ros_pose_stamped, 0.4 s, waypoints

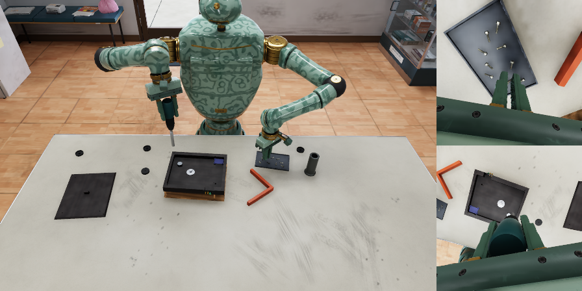R 539 -180 336, 22 12 -97, 47 -88 0, 37. L 437 200 35, 0 0 -100, 64 -77 0, 7. Base. Camera 1406 -3 991, -74 -1 -68, -1 100 0
right_pose: {position: {x: 0.5393, y: -0.1802, z: 0.3360}, orientation: {x: -0.963, y: -0.238, z: -0.122, w: 0.031}}
right_gripper: {position: 0.0374}
left_pose: {position: {x: 0.4367, y: 0.1995, z: 0.0354}, orientation: {x: 0.940, y: 0.341, z: -0.003, w: 0.001}}
left_gripper: {position: 0.0074}
base: {forward: 0.0000, left: 0.0000, turn_left: 0.000}

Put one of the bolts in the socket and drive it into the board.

right_pose: {position: {x: 0.5391, y: -0.1800, z: 0.3371}, orientation: {x: -0.962, y: -0.241, z: -0.123, w: 0.030}}
right_gripper: {position: 0.0001}
left_pose: {position: {x: 0.4367, y: 0.1995, z: 0.0334}, orientation: {x: 0.940, y: 0.341, z: -0.002, w: 0.001}}
left_gripper: {position: 0.0087}
base: {forward: 0.0000, left: -0.0006, turn_left: 0.000}
